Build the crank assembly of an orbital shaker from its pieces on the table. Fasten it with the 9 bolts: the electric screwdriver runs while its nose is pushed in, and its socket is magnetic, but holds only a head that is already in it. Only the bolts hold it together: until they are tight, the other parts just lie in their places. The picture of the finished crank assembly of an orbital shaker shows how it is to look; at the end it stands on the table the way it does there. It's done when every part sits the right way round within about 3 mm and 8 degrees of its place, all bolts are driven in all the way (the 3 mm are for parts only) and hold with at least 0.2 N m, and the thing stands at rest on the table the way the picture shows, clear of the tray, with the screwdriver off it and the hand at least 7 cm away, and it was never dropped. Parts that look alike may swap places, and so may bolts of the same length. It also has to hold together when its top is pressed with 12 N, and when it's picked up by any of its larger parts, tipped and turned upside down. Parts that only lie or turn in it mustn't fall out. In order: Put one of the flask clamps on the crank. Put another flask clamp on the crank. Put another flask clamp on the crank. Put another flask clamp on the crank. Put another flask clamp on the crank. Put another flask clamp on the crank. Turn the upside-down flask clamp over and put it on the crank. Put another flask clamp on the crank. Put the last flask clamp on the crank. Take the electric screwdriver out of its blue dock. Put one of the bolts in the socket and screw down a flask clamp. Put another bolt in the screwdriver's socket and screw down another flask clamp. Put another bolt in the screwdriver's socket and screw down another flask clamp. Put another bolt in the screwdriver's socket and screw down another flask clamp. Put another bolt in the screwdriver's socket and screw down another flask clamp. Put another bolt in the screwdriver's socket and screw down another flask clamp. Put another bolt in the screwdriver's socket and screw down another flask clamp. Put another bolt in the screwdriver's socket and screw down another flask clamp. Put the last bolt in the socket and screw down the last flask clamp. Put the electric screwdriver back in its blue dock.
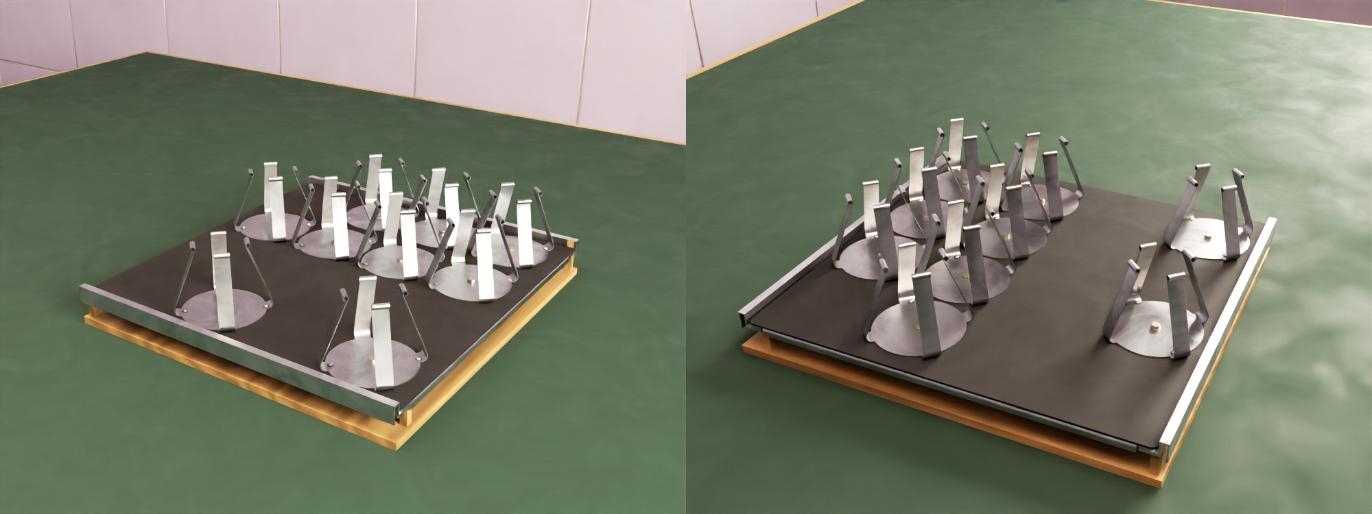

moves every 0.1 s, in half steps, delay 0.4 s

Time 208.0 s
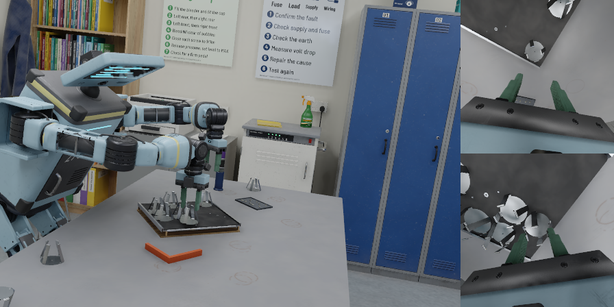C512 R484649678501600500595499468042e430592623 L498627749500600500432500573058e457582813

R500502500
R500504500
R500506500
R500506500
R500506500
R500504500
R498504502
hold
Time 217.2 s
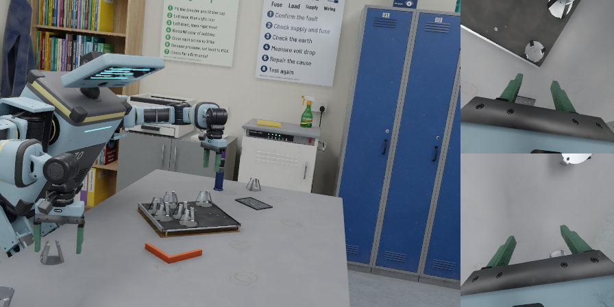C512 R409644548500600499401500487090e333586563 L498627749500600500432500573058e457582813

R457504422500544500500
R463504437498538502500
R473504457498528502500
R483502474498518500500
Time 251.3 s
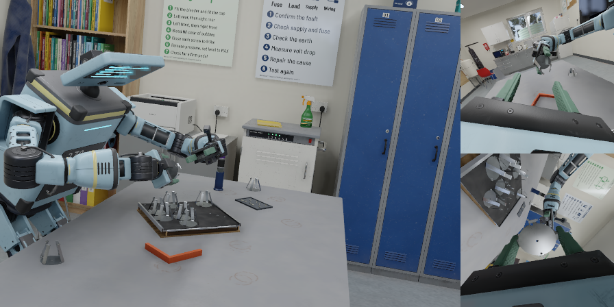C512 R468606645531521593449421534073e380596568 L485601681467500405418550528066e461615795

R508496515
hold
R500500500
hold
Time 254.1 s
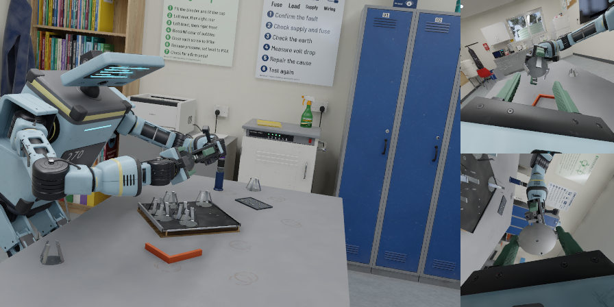C512 R480601664533500595452414516073e393604576 L484601678467500405419551528066e462615794

L495500487
L497502492
hold
hold
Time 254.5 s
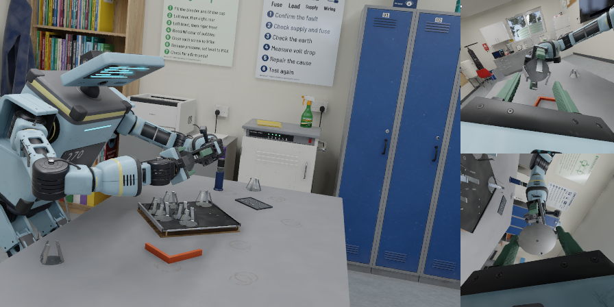C512 R480601664533500595452414516073e393604576 L482601672467501406419551529066e463615790

L500500500
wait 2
L500500500500500500460
L500500500500500500460
L500500500500500500460
L500500500500500500460
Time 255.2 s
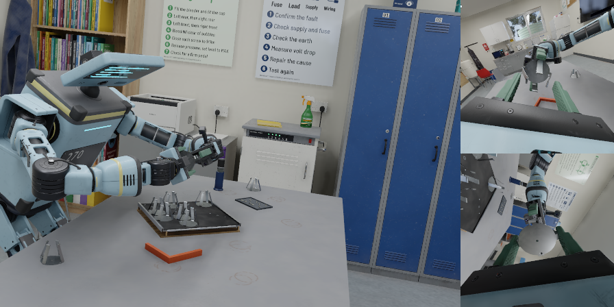C512 R480601664533500595452414516073e393604576 L482601670467501405419551528066e464615789

L500500500500500500490
L500500500500500500490
L500500500500500500490
hold
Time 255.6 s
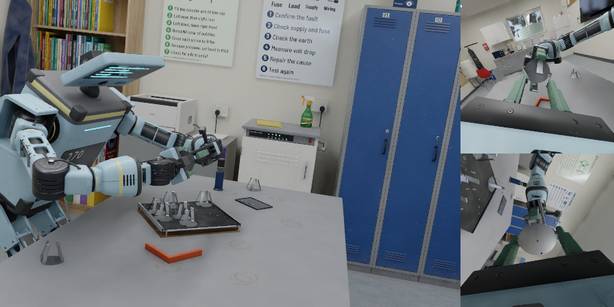C512 R480601664533500595452414516073e393604576 L482601670467501405419551528043e464615789

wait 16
R500500500500500500522
hold
hold
hold
R500500498
R499500492
R496500481 L502502502
R493500473 L502502504502500500500
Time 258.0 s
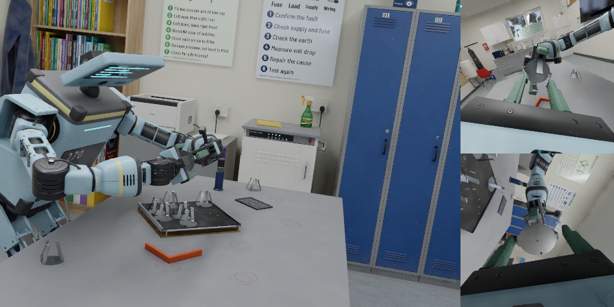C512 R480601664533500595452414516095e393604576 L482601670467501405419551528043e464615789

R490500467 L501504510506500501500
R490500463 L500510518514500500500
R492500467 L495520524524500499500
R495500477 L491528527536498500500
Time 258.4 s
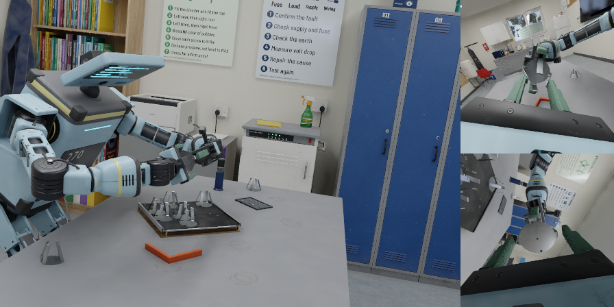C512 R479601662533500595452414516095e392604575 L482601671467501405419551528043e464615789

R495500489 L486534531544496501500
L486536537550496500500
L485536539553494498500e506420521
L485536541553492498500
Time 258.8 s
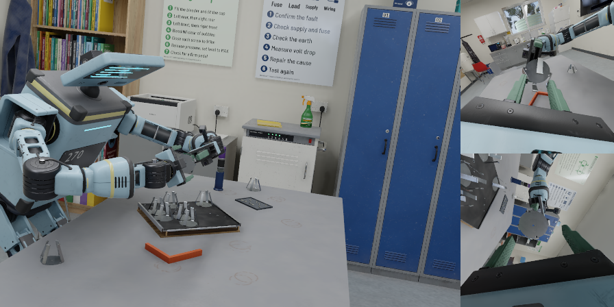C512 R477601654533500594452414516095e388603573 L482604674468511406419548534043e464610793

L485538541553492498500
L483538540553490498500
L483538540553488496500
L483536540553488496500
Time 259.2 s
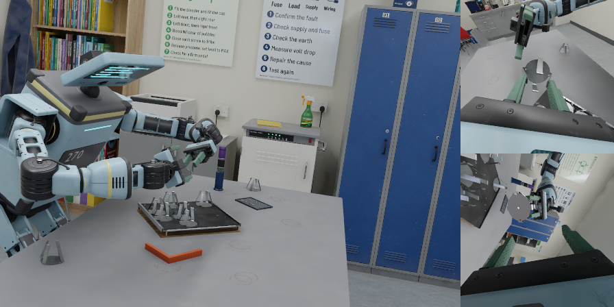C512 R477601653533500595452414516095e387603572 L479610680470539413418536544043e465595799

L485534541553486494500e507448477
L485534541551486492500
L485532543549484492500
L485534545549484492500
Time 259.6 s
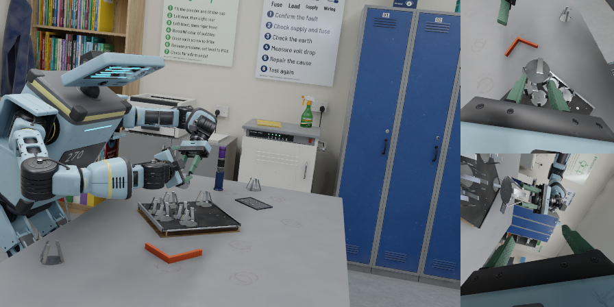C512 R477601653532500595452414516095e387604572 L476619689477570432415519549043e465583799

L487528541548484489500e507460460
L488524537542486489500
L488518531533490490500
L493508521521494492500
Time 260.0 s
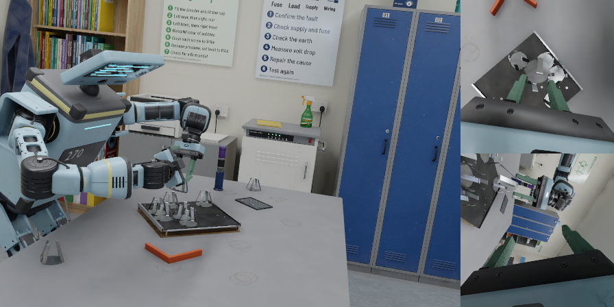C512 R477601653532500595452414516095e387603573 L472627700488593466410504543043e467573794

L496508514512496497500
hold
hold
L500500498500500500500
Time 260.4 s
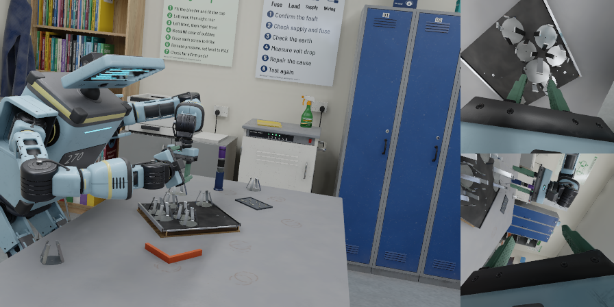C512 R477600653532500595452414516095e387604572 L470632708499600495406500534043e468567786

hold
L500500500
hold
hold
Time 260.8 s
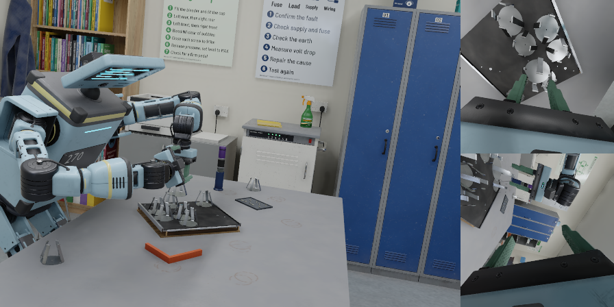C512 R477601653533500595452414516095e387604572 L469633709500600501405500532043e468566785

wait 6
L500504500
L500510498
L500522498
L500532498
L498544498
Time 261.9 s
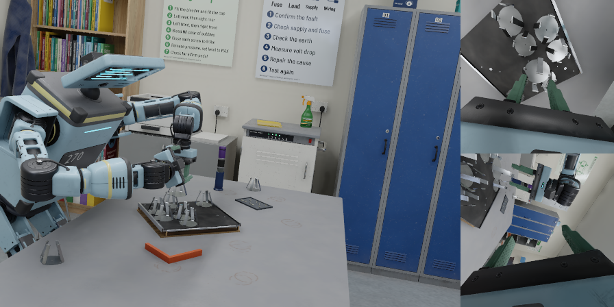C512 R477601653533500595452414516095e387604572 L469633709500600501405500532043e468566785

L498550498
L498546498500502500500
L500534498
L500524498
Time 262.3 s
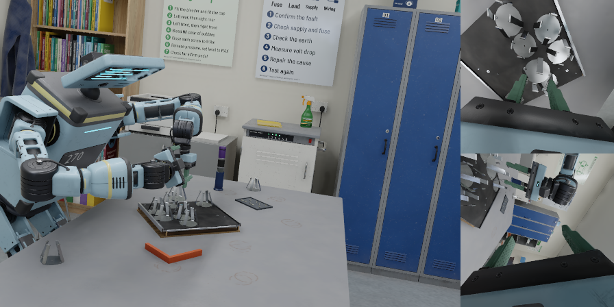C512 R477601653533500595452414516095e387604572 L469639709500600501405500532043e469568784

L500514500
L500506500
hold
hold
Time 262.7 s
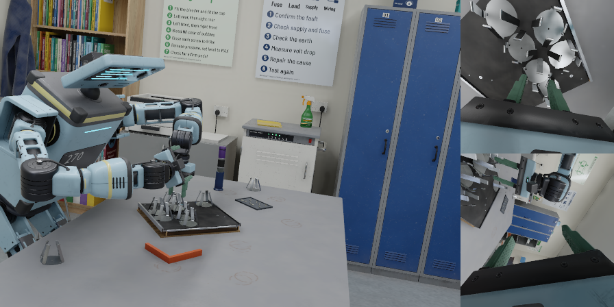C512 R477601653533500595452414516095e387604572 L469647708500600501405500533043e471573782

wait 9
L500502500
L500502502
L500504502
L500506502
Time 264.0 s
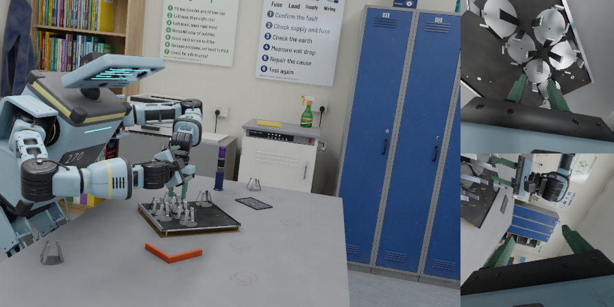C512 R477601653533500595452414516095e387604572 L469649708500600501405500533043e471574782

L502506500
L502506500
L500506500
L500506500
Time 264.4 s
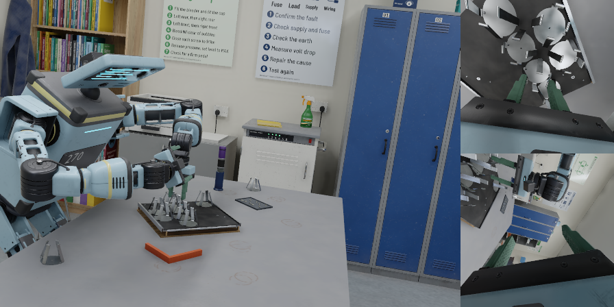C512 R477601653533500595452414516095e387604572 L469649709500600501405500533043e471574782

Le500494498
L500504500
hold
hold
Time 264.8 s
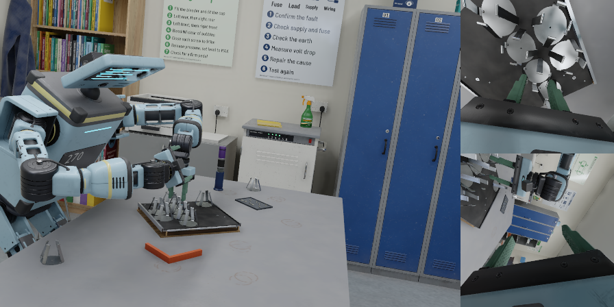C512 R477601653533500595452414516095e387604572 L469650709500600501405500533043e471575782

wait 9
L500502500
hold
L498502502
hold
hold
hold
hold
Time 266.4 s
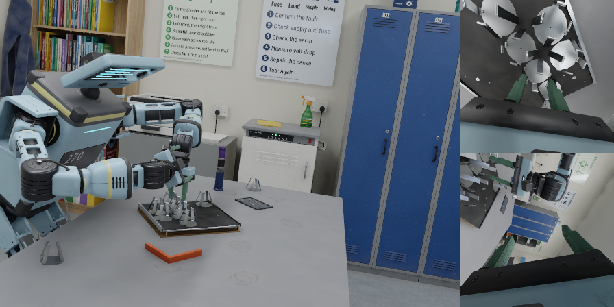C512 R477601653533500595452414516095e387604572 L469650709500600501405500533043e471574782

L496502502
hold
hold
L498502502
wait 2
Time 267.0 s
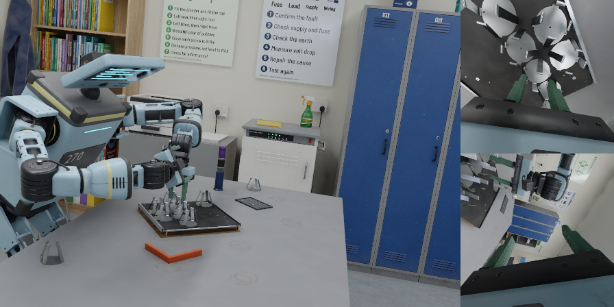C512 R477601653533500595452414516095e387604572 L469650709501600501406500533043e471574782

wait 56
L498502502502498502515
hold
hold
hold
L500498498
L500492500
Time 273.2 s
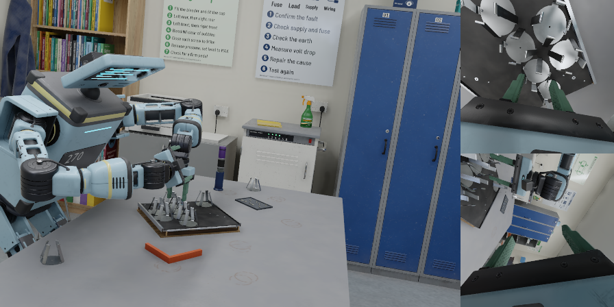C512 R477601653533500595452414516095e387604572 L469651709500600501405500532051e471574782

L500484500
L498474500
L498468500
L500466500
L500470498
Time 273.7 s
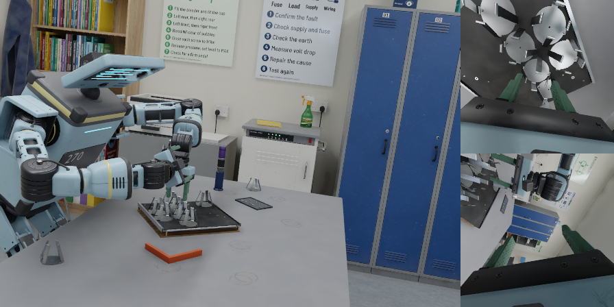C512 R477601653533500595452414516095e387604572 L469649709500600501405499532058e471574782

L500478498
L502486500
hold
L500500500
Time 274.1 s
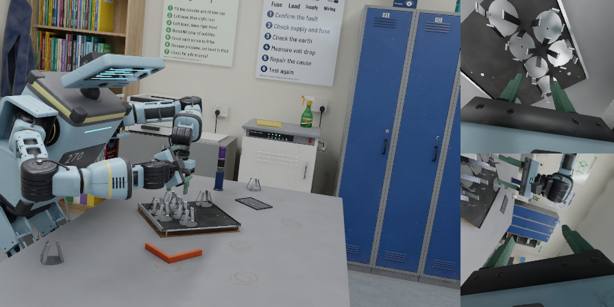C512 R477601653533500595452414516095e387604572 L469643709500600501405499532058e470571783

hold
hold
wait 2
B500501499
B499505497
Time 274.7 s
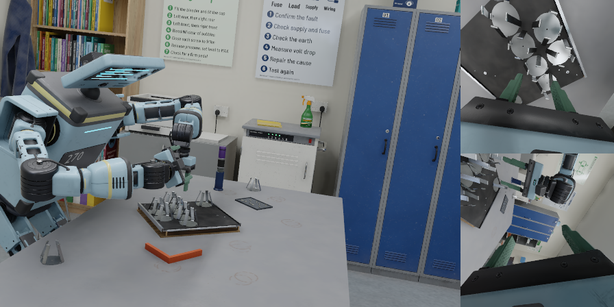C512 R477601653533500595452414516095e387604572 L469640709500600501405499532058e470570783

B498509495
B496514492
B495519489
B494523486
B494526484
B493529482
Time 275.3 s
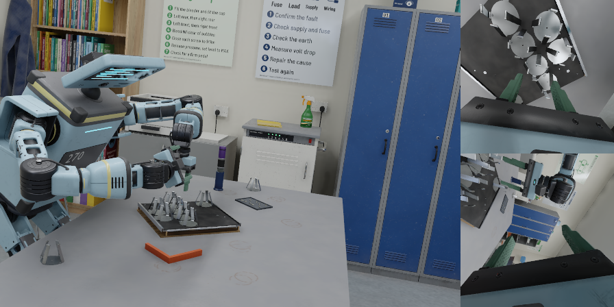C512 R476601654533500594452414517095e387604574 L469640709500600501406499533058e471570784

B493532481
B492534479
B491536478
B491537478
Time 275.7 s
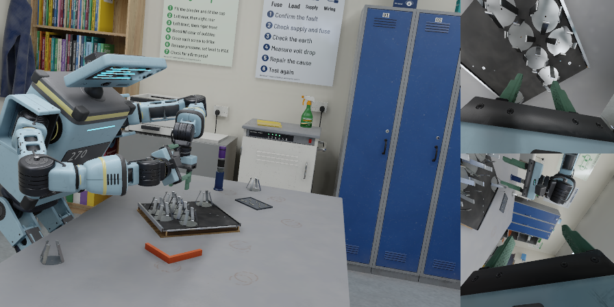C512 R475601659538500593453414519095e382604582 L470640716500600501407499537058e474570789

B491538478
B491538477
B492537477
B492536478
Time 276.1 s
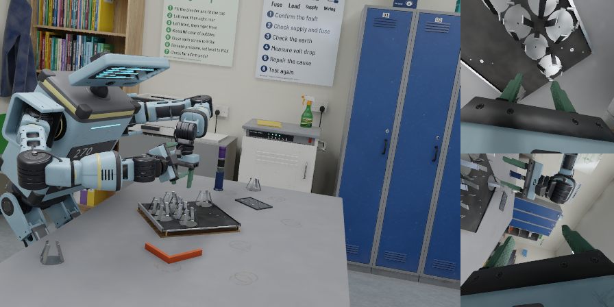C512 R473601667543500590454414522095e375604596 L471640724500600501410499543058e480570796

B492534480
B492532481
B493529482
B494525484
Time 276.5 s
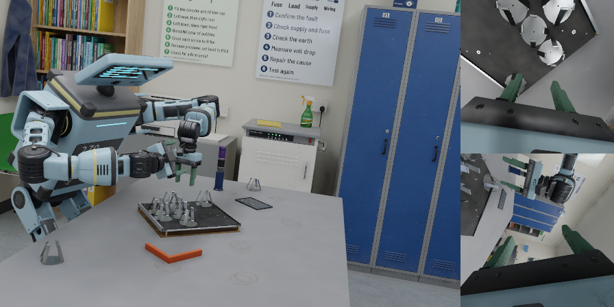C512 R471601676550500587456414525095e369604611 L474640732500600501413499549058e488570804

B495521487
B496518490
B497513492
B498509495
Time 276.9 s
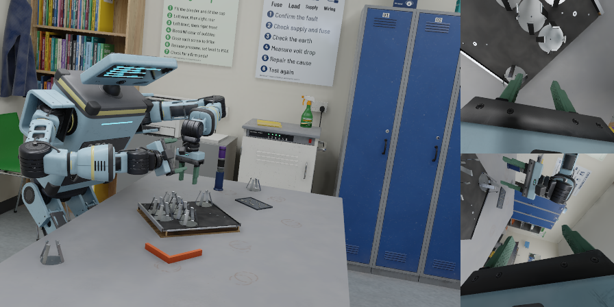C512 R471601683554500584457414527095e365604625 L476640739500600501416499554058e495570810

hold
hold
hold
hold
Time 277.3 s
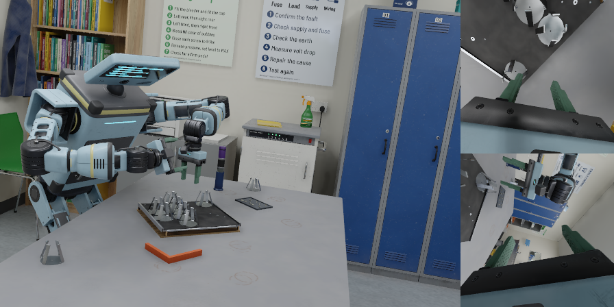C512 R471601687557500582458414529095e363604632 L478641743500600501417499556058e499570814

hold
hold
hold
hold
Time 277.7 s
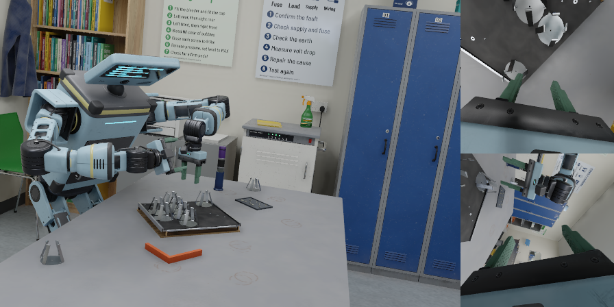C512 R471601687557500582458414529095e363604633 L478640743500600501417499556058e499570814

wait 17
R498502498498500500500 L502500502500498500500
R493506491493500495500 L509500511500494500500
R484512480483498490503 L519502524500488500504
R470518466470498484500 L533504544500480500500
R459522453456496479493 L545506560500472500500
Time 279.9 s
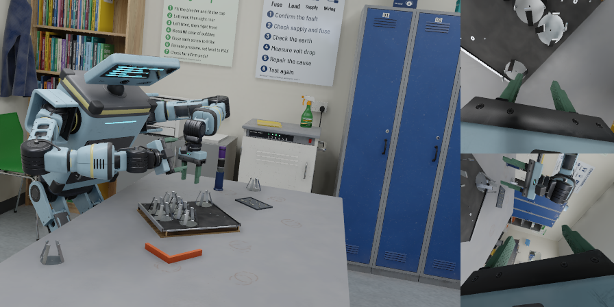C512 R471601687557500582458414529095e363604633 L478640743500600501417499556058e499570814

R452528444447492474500 L552506572500464500500
R449534436443488471496 L557506581500460500500e486506589
R448536431443486471500 L559502585500460500500
R446534431443482471500 L559498583500460498500
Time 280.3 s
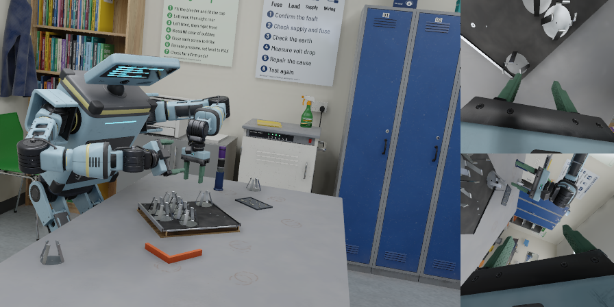C512 R467603683557507582452421539098e359603632 L482641748500600501413499549062e499571821

R445534433443478471500 L557502585502458498500
R445534433443476473495 L556504587502458500500
R447534435444474475500 L556504587500460500500
R449534434444470477500 L557504585500460500500e464512564
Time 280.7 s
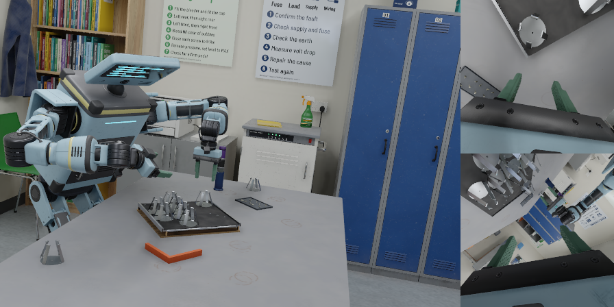C512 R456610669554529579435454561089e350598630 L494642765499600501403499522062e497573840

R448530431446466478500e478486499 L558502587500460500500
R444528429448464480496 L563500586500458500504
R442526431450460482500 L563504586502458498500
R441534433450458484500 L561508586502460498500
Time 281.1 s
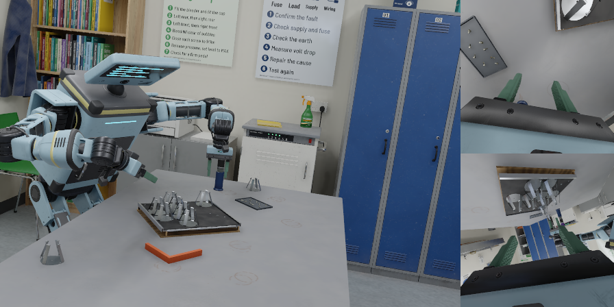C512 R444618655549551571419496559084e342596630 L507642783499600501400499491062e490577857

R444532431451456484500 L559504583500460500500
R444532429453454488495 L559502583500460500500
R446532429455452491500 L563502586502460498500
R446532429457450493500 L564504586502460498500
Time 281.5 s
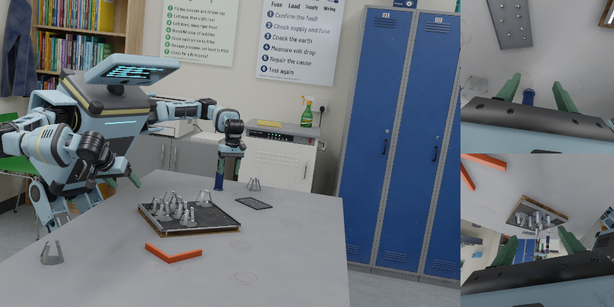C512 R432624640540570559409527530080e337593630 L520643802499600501408499461066e483580868

R440532427458448495500 L561504586500458500500
R438530428460446497496 L553502581500460500500
R441528433462444500500 L546500572500464498500
R445528433463444504497 L542502557500470498500
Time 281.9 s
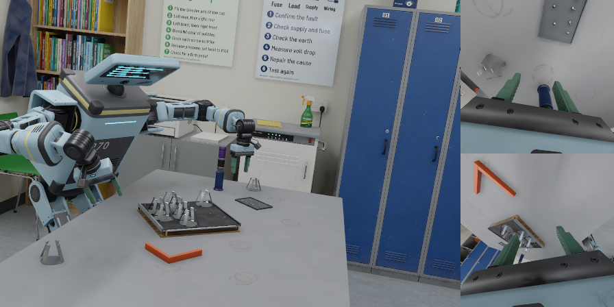C512 R420631625530585544409539486075e333592631 L533644820499600500424500435066e479583874

R448528431465442506500e492492501 L532502540500480498500
R450526430469444508500 L520502522502488500500
R453522434473448509500 L509500511
R460520445477456509500
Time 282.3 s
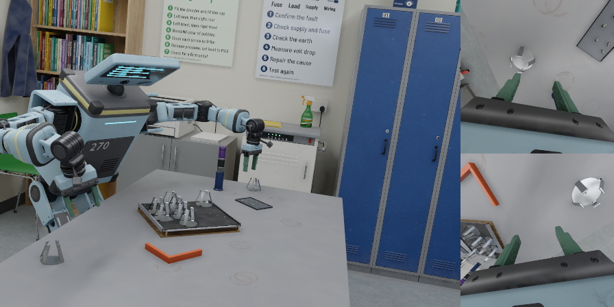C512 R407637609518595526425530441071e330592631 L544644838499600500446499416066e478584875

R470514462483470508500
R478508479489482505503 L500500498
hold
R498500498500498500495
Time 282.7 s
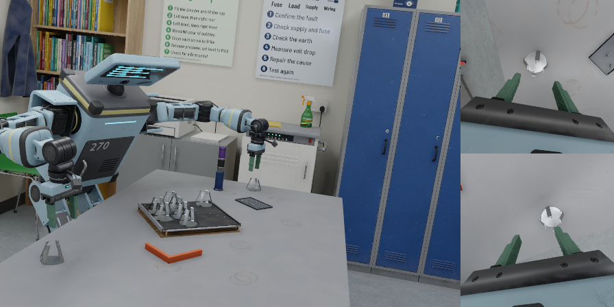C512 R396643595505600508455509411068e328591632 L549645844499600500456500410066e479584873

R502500500500500500500
hold
hold
hold
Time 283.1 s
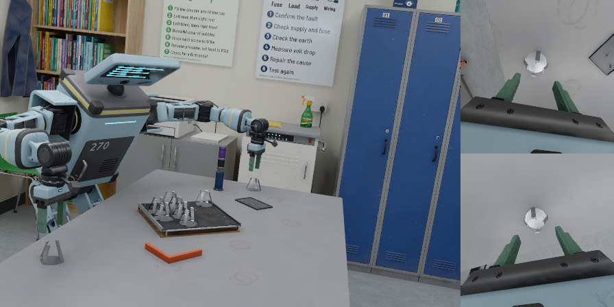C512 R391645589500600499469500405071e327591632 L549645844499600500455500410066e479584873

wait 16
R500506500
R500512500
R500522500
R502532502
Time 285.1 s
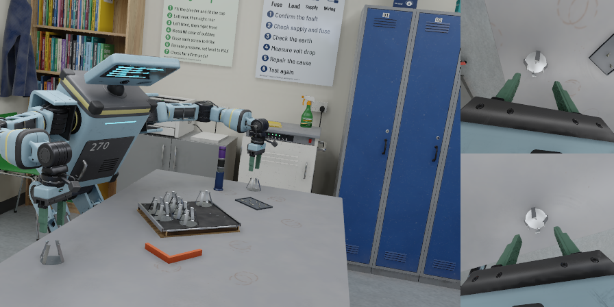C512 R391645589500600499469500405066e327591632 L549645843499600500455500410066e479584873

R504538504500502500500
R504538502
R502534500
R502526500
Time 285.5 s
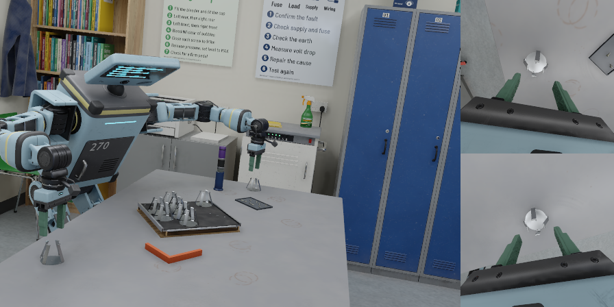C512 R391648589500600499469500405066e327592632 L549645843499600500455500410066e479584873

R500518500
R500510500
R500504500
hold
